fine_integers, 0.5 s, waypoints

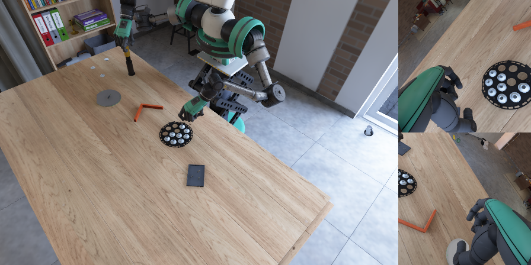R 490 -182 1094, 0 0 -100, 85 53 0, 26, tips 16 18 107, 17 76 108, 6 44 74, -10 40 66, -21 39 60. L 479 271 932, 0 1 -100, -94 35 0, 26, tips 16 -19 107, 16 -75 108, 6 -43 74, -10 -40 66, -21 -39 59. Base. Camera 1020 890 1774, -46 -48 -75, -73 68 1
49021,-18196,109361,15137,27490,0,2637,1576,1843,10661,1655,7600,10777,634,4358,7402,-972,4040,6604,-2145,3895,6009,47920,27130,93197,-17905,25787,91,2578,1647,-1861,10655,1620,-7542,10758,639,-4337,7392,-1020,-3987,6641,-2100,-3936,5942,0,0,0

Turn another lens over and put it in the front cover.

49015,-18114,109374,15170,27490,4,2689,1588,1781,10665,1658,7600,10775,635,4359,7411,-974,4041,6606,-2098,3866,5968,47920,27205,93174,-17908,25790,81,2577,1644,-1855,10661,1608,-7545,10752,641,-4337,7367,-1026,-3978,6644,-2159,-3937,5967,-39,-11777,11
